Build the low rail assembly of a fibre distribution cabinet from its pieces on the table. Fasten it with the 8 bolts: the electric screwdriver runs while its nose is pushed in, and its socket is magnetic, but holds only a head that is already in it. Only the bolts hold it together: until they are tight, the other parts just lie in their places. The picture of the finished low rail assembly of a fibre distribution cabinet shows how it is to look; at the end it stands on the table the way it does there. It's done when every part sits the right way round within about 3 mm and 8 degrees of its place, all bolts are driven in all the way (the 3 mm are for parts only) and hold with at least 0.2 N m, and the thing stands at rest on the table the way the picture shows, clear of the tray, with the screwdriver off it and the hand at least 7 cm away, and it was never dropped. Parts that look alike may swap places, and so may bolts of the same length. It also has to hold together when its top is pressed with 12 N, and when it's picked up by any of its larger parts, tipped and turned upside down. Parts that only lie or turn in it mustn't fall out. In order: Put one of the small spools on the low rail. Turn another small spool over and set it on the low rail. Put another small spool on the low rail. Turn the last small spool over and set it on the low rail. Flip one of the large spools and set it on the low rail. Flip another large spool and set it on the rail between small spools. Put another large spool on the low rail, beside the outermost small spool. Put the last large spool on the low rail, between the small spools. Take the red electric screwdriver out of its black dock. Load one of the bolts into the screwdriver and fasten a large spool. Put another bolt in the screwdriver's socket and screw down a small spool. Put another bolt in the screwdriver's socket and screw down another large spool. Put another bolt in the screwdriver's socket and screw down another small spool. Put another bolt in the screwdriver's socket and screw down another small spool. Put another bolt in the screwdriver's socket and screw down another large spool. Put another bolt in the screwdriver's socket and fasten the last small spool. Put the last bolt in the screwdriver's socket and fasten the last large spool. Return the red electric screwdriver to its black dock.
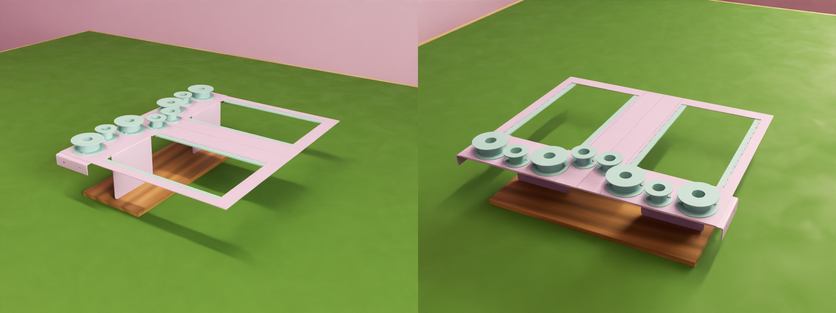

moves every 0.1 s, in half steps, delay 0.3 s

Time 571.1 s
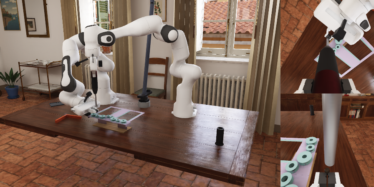C515 R436630630586523454453500412002e387531733 L435573630500600500483500599037e545513677

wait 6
L500498500
L503500501
L504506499
L504510499
L506512501
L504510502
L502508499
L500506500
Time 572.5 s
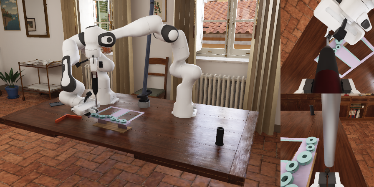C515 R436630630586523454453500412002e387531733 L436575630500600500484500599037e546513677

R500498500 L500504500
hold
hold
hold
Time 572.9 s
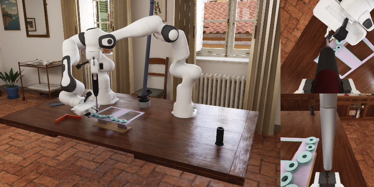C515 R436630630586523454453500412002e387531734 L436577630500600500483500599037e546513677

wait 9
L500500500
L500502500
L500504500
L500504500
L500502500500514500500
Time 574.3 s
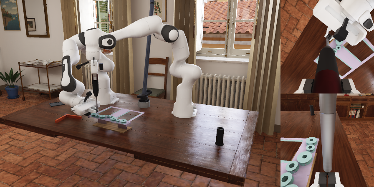C515 R436630630586523454453500412002e387531734 L436578631500600500484500599037e546513677

L500500500500530500500
L500500500500536500500
L500500500500538500500
L500500500500538500500
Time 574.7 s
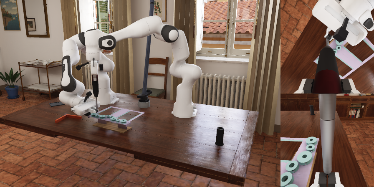C515 R436630630586523454453500412002e387531733 L436579631500600500491500600037e546513677

L500500500500538500500
L500500500500538500500
L500500500500538500500
L501500502498538501500
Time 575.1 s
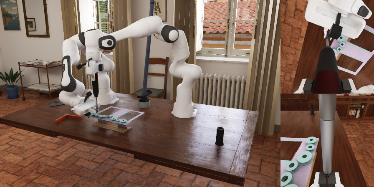C515 R436630630586523454453500412002e387531733 L436579631500600500520500598037e546513676

L501500502498538501500
L500498500500538500500
L500500500500538500500
L500500500500538500500
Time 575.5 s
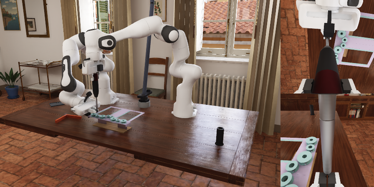C515 R436630630586523454453500412002e387531733 L436579631500600500548500588037e547513676

L500500500500538500500
L499500498500538500500
L500500500500538500500
L500502500500538500500
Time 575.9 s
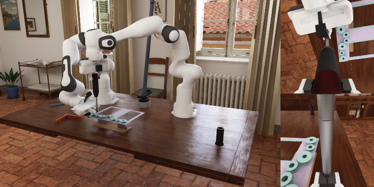C515 R436630630586523454453500412002e387531733 L436579631500600500571500570037e547513675

L500502500501538502500
L500500500500524500500
L500500500500508500500
hold
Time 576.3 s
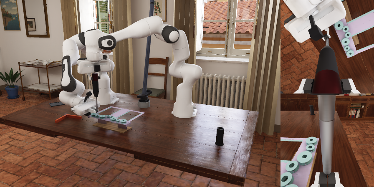C515 R436630630586523454453500412001e387531733 L436579631500600500588500547037e547513674

hold
hold
hold
hold
